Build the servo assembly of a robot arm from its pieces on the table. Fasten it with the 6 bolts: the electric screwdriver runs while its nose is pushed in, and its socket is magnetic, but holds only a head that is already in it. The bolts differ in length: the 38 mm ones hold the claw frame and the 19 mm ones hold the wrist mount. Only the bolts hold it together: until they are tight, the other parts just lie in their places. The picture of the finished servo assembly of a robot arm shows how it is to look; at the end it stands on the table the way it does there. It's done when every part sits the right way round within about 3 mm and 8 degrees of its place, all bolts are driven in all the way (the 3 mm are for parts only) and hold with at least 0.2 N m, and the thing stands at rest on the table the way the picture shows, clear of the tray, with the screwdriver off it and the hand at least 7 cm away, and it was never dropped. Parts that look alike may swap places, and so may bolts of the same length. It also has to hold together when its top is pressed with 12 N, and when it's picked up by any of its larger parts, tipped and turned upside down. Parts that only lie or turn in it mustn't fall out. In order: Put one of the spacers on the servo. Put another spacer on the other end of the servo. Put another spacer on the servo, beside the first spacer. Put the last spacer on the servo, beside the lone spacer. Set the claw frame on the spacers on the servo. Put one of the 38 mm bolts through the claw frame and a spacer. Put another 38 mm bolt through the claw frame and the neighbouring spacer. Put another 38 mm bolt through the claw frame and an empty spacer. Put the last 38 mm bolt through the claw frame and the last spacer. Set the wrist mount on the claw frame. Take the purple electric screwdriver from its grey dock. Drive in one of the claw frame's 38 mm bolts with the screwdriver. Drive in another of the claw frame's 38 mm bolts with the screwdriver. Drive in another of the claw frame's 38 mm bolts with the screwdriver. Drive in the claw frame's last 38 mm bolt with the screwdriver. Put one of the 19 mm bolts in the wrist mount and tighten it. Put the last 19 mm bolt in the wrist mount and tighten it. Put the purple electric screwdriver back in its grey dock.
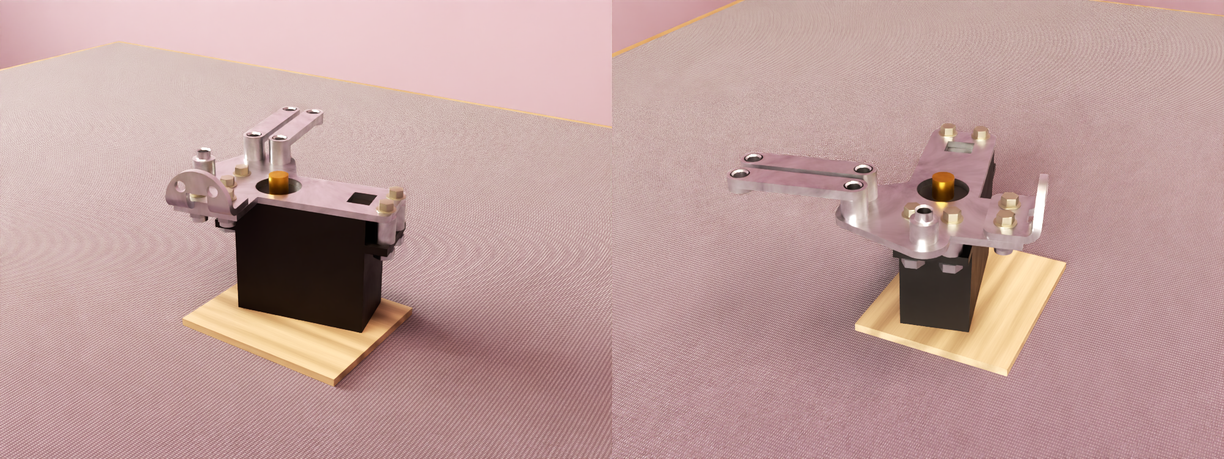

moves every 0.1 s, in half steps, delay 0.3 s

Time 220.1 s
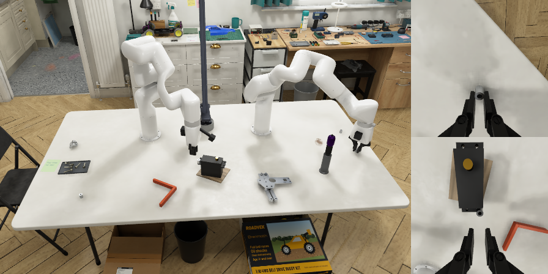C535 R480755587500600500475500403019e420651665 L699786626499600499570500429014e606674637

R409494473500486500500 L474432495499478514500e481478517
R401500476500488500500 L462440489499472520500
R399506478500488502500 L449450484499468522500
R399506474500490502500 L441452484499468522500
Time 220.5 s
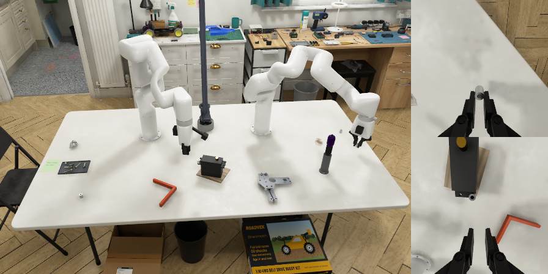C535 R467751582500600499484499401024e415651668 L696774626495600498576502436014e602669641

R399506472500490500505 L429456477501468522500
R403506471500492500500 L421462473503468522500
R405508473500492502500 L411468469503468522500e465476523
R403508471500492502500 L405470471505470520500
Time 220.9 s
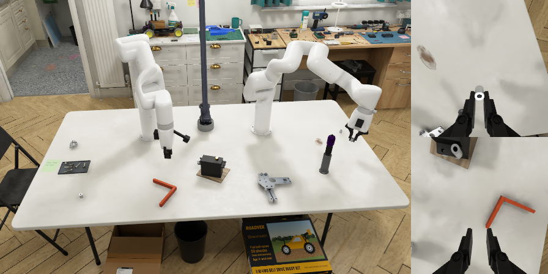C535 R443753576500600500493500400029e410651670 L682762621480598494589516458014e598664646

R403510471500492500504 L401474472507472518500
R403514471500492500500 L399476474507472516500
R403516471500494500500 L401478474506474514500
R405516471500492502500 L401480474506476514500
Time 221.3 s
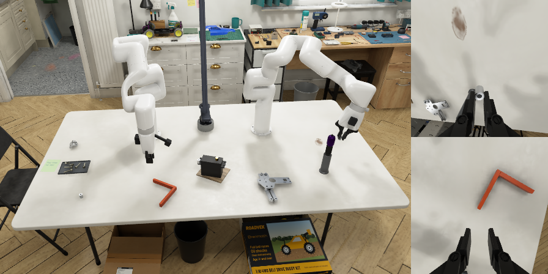C535 R425755571500600500498500400034e410651668 L664757616470595491593528477014e589657654

R403514469498492500503 L403480473508476512500
R403518475500492500500 L403482473508476510500
R399518476500494500500 L401484472508478508500
R401516470498492502500 L399484472508478506500
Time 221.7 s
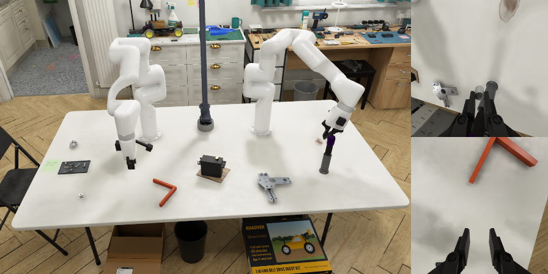C535 R404758565500600500504500400037e412652661 L643752610463592490593537496014e588652675

R401518468498492502500 L399484474508478506500
R405522469500490500500e514526431 L399484478508478506500
R409524473500490500500 L399488478510478504500
R407526473498490502500 L397490476510478504500
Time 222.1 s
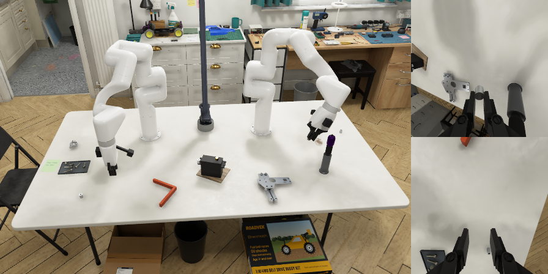C535 R382762559500600500510500401036e415655649 L621749604460591489590541514014e592652693

R401530476498490502500 L395492476510478504500
R407536475500488500500 L399492480508478502500
R417538479500486500500 L399496482510478500500e501504514
R441540484498488500500 L397500484510476498500
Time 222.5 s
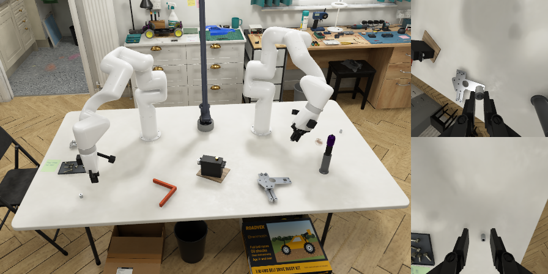C535 R360768552500600500519500402036e414662635 L596746598460591489585541534014e591653699

R468530487498492500500 L399502484510476498500
R486518493 L397502484510476496500
L399506484512476496500
L397510486512474494500
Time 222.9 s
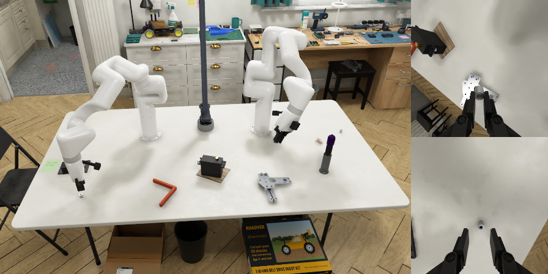C535 R349776549500600500526500404036e408669625 L574746595464593490578536551014e590653701

R500500502 L397510486512472492500
L399508486510472490500
L401512486512470490500
L407516487512468488500
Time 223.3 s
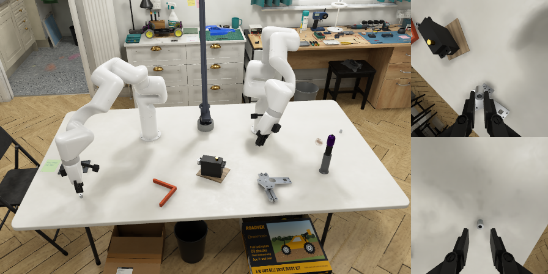C535 R349776549500600500526500404036e407670625 L555748592470595492569528567014e586652695

L415520487511468486500
L425520487509468484500
L438520490509468482500
L446520494507468482500
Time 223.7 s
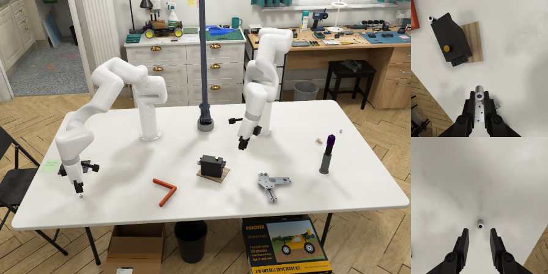C535 R348776549500600500526500404036e407670625 L535751589481598495554515583014e579650684

L458524494505470482500
L470530495505476486500
L480530497504482488500
L492518496502490494500
